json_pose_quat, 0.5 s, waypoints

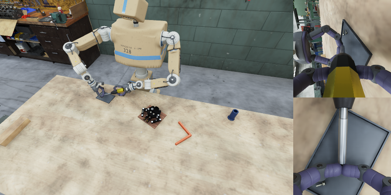R 341 -243 19, -9 33 -94, 97 26 -1, 0, tips 0 -8 130, 0 6 129. L 312 -137 63, 24 -91 -34, -9 33 -94, 28, tips 0 24 130, 0 -21 129. Base. Camera 1049 408 916, -64 -23 -73, -29 96 -5
{"right": {"position": [0.341, -0.243, 0.019], "rotation": [0.140, -0.601, -0.780, -0.102], "gripper": 0.000, "thumb": [0.000, -0.008, 0.130], "index": [0.000, 0.006, 0.129]}, "left": {"position": [0.312, -0.137, 0.063], "rotation": [0.075, -0.106, 0.810, -0.571], "gripper": 0.028, "thumb": [0.000, 0.024, 0.130], "index": [0.000, -0.021, 0.129]}, "base": [0.000, 0.000, 0.000]}

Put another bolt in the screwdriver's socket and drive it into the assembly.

{"right": {"position": [0.340, -0.240, 0.019], "rotation": [0.141, -0.600, -0.781, -0.104], "thumb": [0.000, -0.003, 0.127], "index": [0.000, 0.000, 0.125]}, "left": {"position": [0.312, -0.141, 0.062], "gripper": 0.013, "thumb": [0.000, 0.007, 0.122], "index": [0.000, 0.002, 0.117]}}
